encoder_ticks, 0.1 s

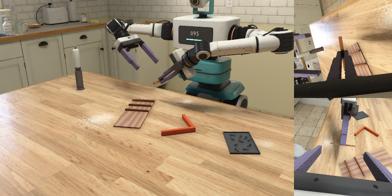R joints 99 58 -89 106 -45 59 -49, 440 -81 944, 0 79 -61, 100 -1 -2, 126. L joints 99 49 -101 108 -47 43 -140, 439 12 881, -1 -79 -61, -1 61 -79, 8. Torso joints 211. Base. Camera 1455 799 1275, -71 -62 -35, -65 76 -3
3173,2710,1038,3255,1533,2722,1491,126,3177,2601,899,3276,1514,2541,455,8,211,0,0,2048

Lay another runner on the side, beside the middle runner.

3168,2709,1042,3257,1534,2715,1481,126,3172,2597,902,3275,1513,2534,451,6,211,0,0,2048
